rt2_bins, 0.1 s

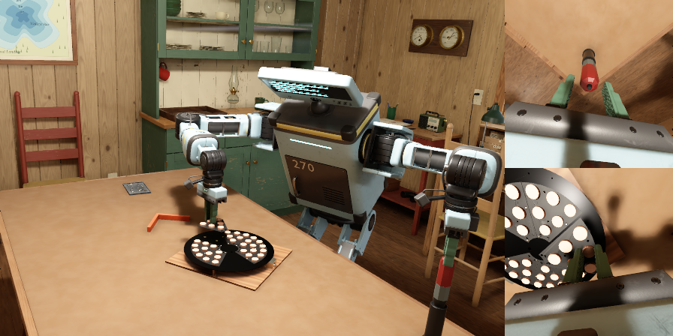R 492 -180 93, 1 0 -100, -22 -98 0, 20. L 513 587 239, 0 -1 -100, -97 -26 1, 48. Base. Camera 1582 779 719, -77 -56 -29, -60 80 6

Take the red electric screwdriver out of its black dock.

0 128 128 128 128 128 128 255 128 128 119 128 128 128 149 128 128 128
